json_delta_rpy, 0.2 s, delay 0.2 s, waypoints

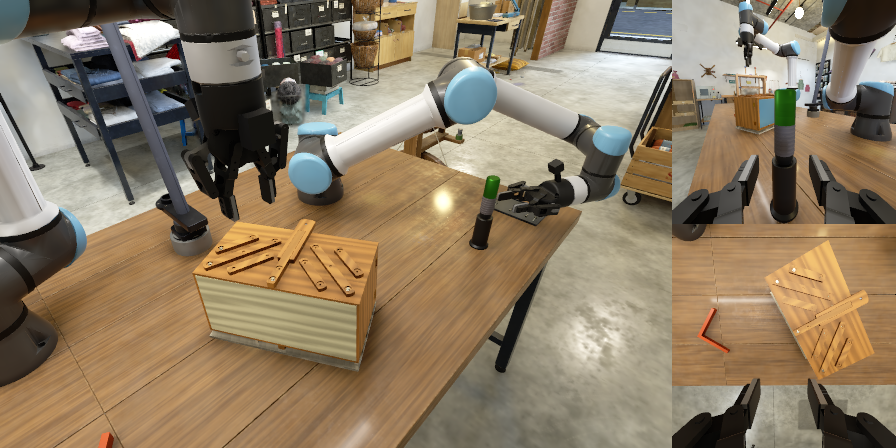R 470 -81 372, 0 0 -100, 0 100 0, 51. L 598 573 117, -50 -87 1, -87 50 0, 53. Camera 854 -306 619, -58 58 -57, 72 70 -3

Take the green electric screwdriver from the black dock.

{"right": {"position": {"x": -0.4, "y": 0.2, "z": -0.2}}, "left": {"position": {"x": -2.9, "y": -3.4, "z": 0.4}, "rotation": {"roll": 0.5, "pitch": -0.9, "yaw": -0.5}}}
